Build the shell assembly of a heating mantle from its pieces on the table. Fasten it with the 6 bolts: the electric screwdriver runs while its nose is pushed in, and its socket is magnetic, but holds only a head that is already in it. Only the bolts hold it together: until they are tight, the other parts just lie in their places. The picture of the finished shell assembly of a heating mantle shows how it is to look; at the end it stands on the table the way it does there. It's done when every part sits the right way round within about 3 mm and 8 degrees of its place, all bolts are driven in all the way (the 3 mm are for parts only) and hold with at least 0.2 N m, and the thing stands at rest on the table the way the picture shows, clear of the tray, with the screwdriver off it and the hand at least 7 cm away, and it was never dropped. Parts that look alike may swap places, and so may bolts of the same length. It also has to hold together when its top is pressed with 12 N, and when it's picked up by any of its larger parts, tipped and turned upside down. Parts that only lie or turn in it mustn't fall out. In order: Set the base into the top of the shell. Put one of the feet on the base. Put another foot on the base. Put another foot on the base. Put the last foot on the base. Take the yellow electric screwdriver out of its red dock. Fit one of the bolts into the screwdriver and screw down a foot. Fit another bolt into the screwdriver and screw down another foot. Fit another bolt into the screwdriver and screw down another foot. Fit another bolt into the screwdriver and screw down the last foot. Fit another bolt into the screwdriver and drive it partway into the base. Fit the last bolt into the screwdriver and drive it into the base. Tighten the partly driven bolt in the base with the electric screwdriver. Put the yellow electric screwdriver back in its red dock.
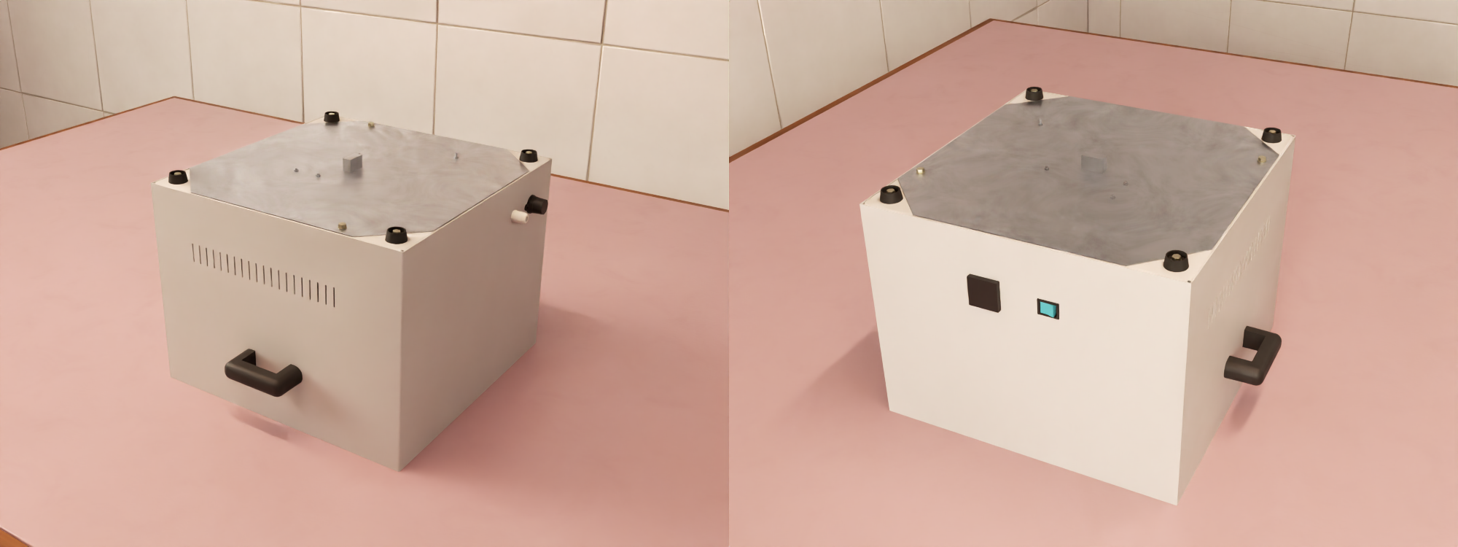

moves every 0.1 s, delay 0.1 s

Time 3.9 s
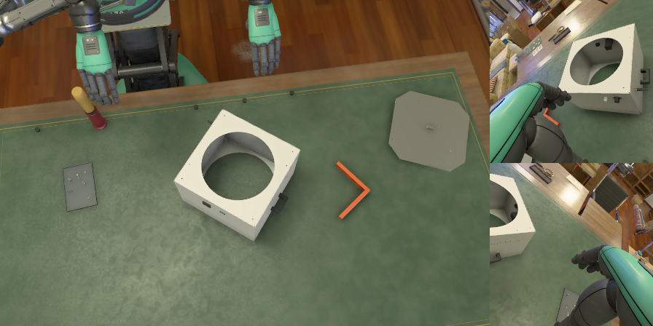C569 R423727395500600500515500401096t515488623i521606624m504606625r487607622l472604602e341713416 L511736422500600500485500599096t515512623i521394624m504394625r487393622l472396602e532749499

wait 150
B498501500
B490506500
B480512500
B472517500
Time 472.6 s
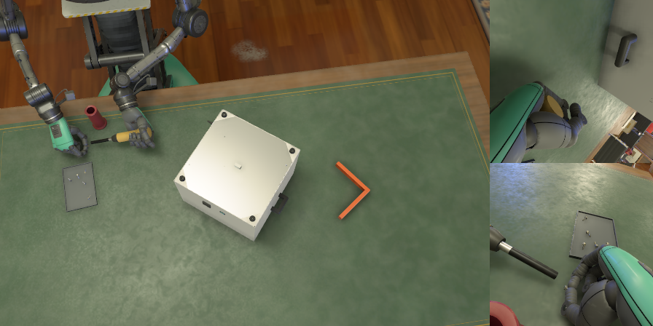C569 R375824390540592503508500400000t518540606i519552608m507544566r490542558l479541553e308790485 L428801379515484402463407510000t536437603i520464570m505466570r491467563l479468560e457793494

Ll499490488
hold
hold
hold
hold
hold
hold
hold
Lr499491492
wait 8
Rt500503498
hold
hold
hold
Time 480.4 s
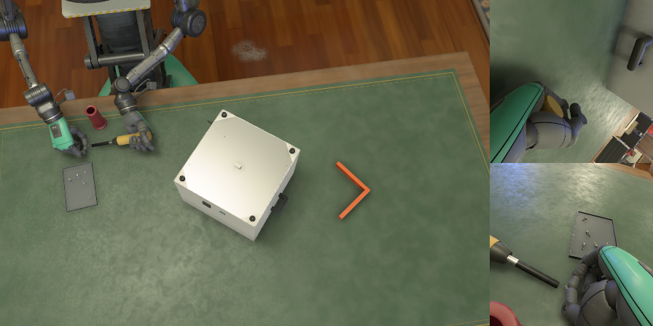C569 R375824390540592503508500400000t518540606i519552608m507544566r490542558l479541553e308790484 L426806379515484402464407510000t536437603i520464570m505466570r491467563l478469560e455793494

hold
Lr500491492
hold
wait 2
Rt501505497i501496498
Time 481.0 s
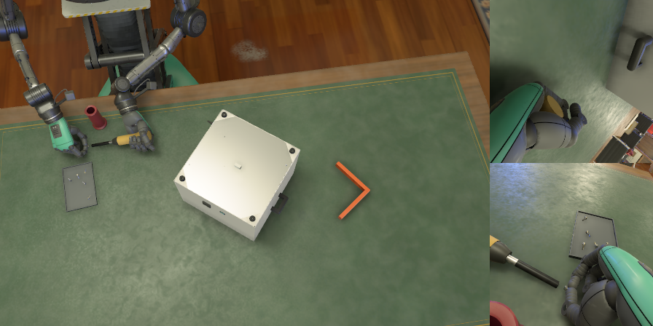C569 R375824390540592503508500400000t518540606i519552608m507544565r490542558l479541553e308790484 L426806379515484402464407510000t536437603i520464570m505466570r491467563l478469560e455793494

Rt501507496i501494497m500500499r499501499l500501499
Rm500500498r499501498
hold
Rl500500499
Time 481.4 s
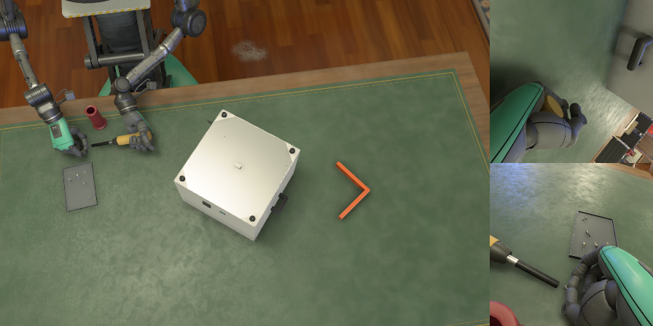C569 R375824390540592503508500400000t518540606i520552608m507544564r490543557l478542552e308790484 L426806379515484402464407510000t536437603i520464570m505466570r491467563l478469560e455793494

Rt501508496m500501499
hold
hold
hold
Rr500501499
hold
Lr499491492
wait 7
Li502492486
hold
hold
hold
hold
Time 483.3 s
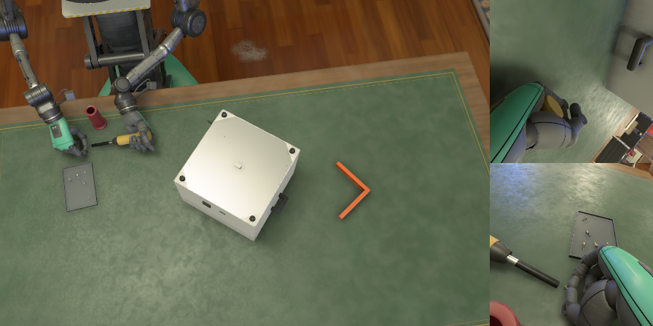C569 R375824390540592503508500400000t518540606i520552608m507545563r490543556l478541551e308790484 L426806379515484402464407510000t536437602i520464570m505466570r491467563l478469560e455793494

Lr500491492
hold
hold
hold
Li501492487
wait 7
Lr499491492
hold
hold
hold
Ll499491488
hold
Rt502507495
hold
Rt502506497i501495497
Rt501505498i500496498m500499501r500499501
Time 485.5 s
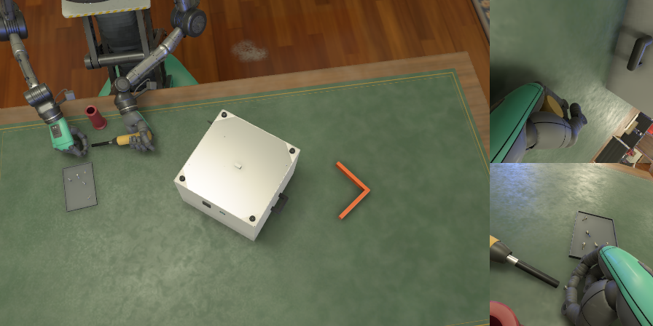C569 R375824390540592503508500400000t518540606i520552608m507545563r490543556l478541551e308790484 L426806379515484402464407510000t536437603i520464570m505466570r491467563l478469560e455793494

Rm500499502l501500501 Li501492486l500490488
Rt501505497
Rr500500501
Ri501495497 L498499500
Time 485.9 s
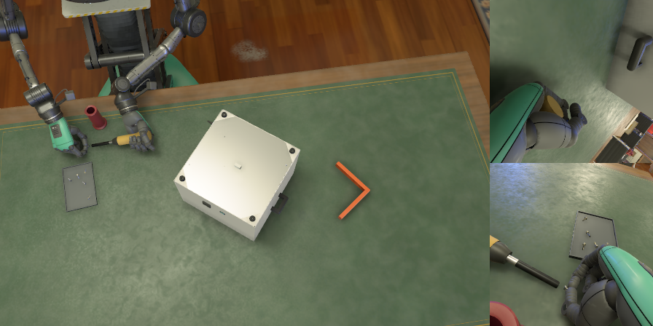C569 R375824390540592503508500400000t518540606i519552608m507544565r490543557l479541552e308790484 L426806379515484402464407510000t536437602i520464570m505466570r491467563l478469560e455793494

Rt501506496 L496499499
Rt501507496i501494497m500500499r500500499 L494499499
Ri501494496l500500499 L494500500r500491492
L495500500
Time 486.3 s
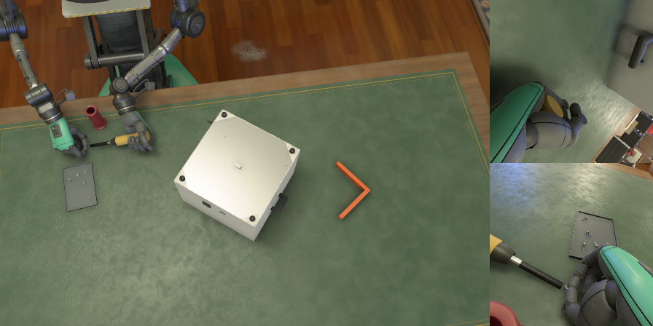C569 R375824390540592503508500400000t518540606i519552608m507544564r490543557l479541552e308790484 L424806379515484402464407510000t536437602i520464570m506466570r491467563l478469560e454793494

Rm500501499r500501499 L495499500
L495499500
L495499500500499500500
Rt502507496 L494500500
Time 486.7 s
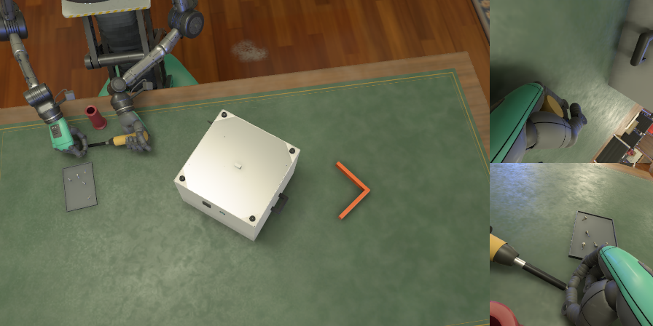C569 R375824390540592503508500400000t518541606i519552608m507545563r490543556l478541551e308790484 L423806379515484403463407510000t536437602i520464570m506466570r491467563l478469560e453793493

L493500500m500490490
hold
hold
R503501501
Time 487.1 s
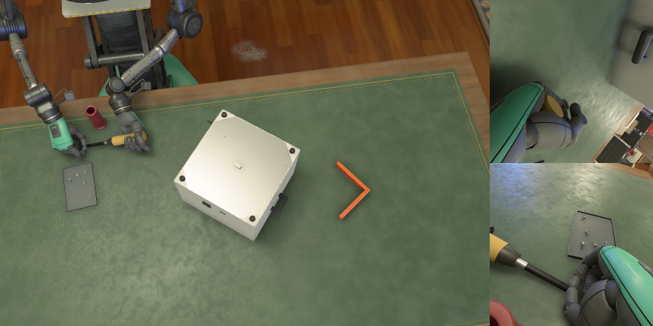C569 R374824390540592503508500400000t517540606i519553608m507545563r490543556l478541551e308790485 L422806379515484402463407510000t536437602i520464570m506466569r491467563l478469560e452793493

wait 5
Lm499490491
Lr499491492
hold
L500500500
L502500500
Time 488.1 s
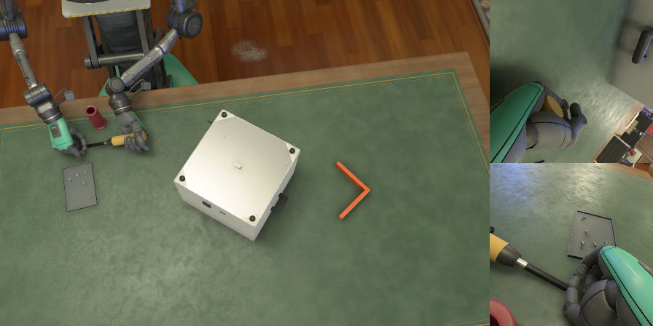C569 R374824390540592503508500400000t517540606i519553608m507545563r490543556l478541551e308790485 L422806379515484402463407510000t536437602i520464570m505466569r491467563l478469560e452793493

L503500501
Rt502505498i501495498 L504499501500500500500
Rt500501499i500499499 L503499500
R501501500t499499500i500501500 Lm500490491
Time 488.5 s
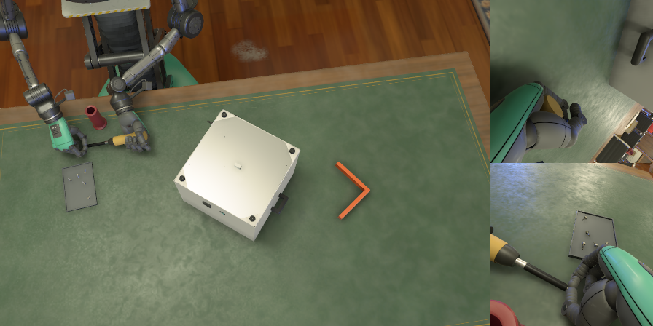C569 R375824390540591503508500400000t518540606i519553608m507545563r490543556l478541551e308790485 L423806379515483402464407510000t536437602i520464570m505466569r491467563l478469560e453793494

Rt499498500i500502500
Rt499498500i499503500 Ll499490489
Rt500497500 Lr499491493
Rt500494501i499507500m500500502r500499502l500499501
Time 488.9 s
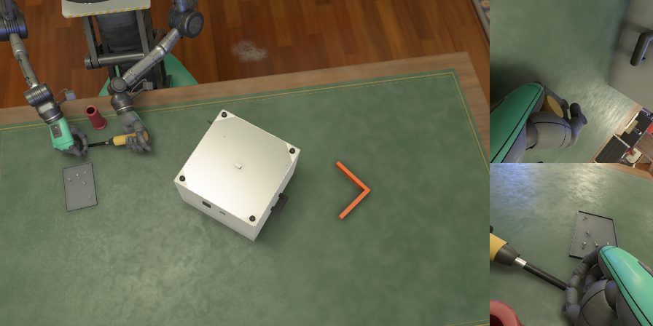C569 R375824390540592503508500400000t518539605i519554607m507545563r490543556l478541551e308790485 L423806379515483402464407510000t536437603i520464570m505466569r491467563l478468560e453793494

Rt500493502i499507501m500498504r500498504l500499503
Rt500493501i499507501m500499508r500498506l500499503
Rt499494501i499505501m500498508r500500504l501499505
Rt499495501m499500506r500500504l500500503 Lr500491492
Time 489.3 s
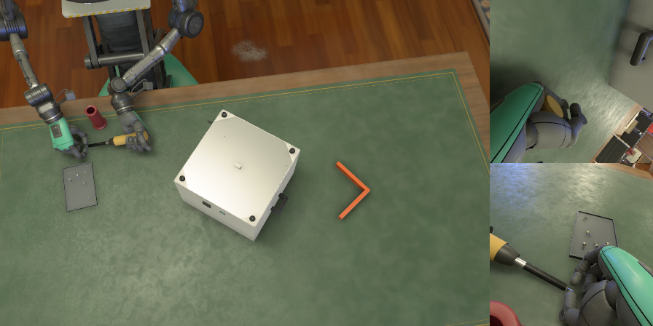C569 R375824390540592503508500400005t518533606i518561607m507544570r490541562l478540555e308790484 L423806379515483402464407510000t536437603i520464570m505466570r490467563l478468560e453793494

Rt499500500i500499500m499500504r500499504l501499505 Ll499491488
Rt500504499i501495499m500501500r500499502l500500502
R499499500t500507498i501493498m500500497r500500497l500500498 L501498500
R497495500t501507497i501493497r500500497l501500497 L502497500
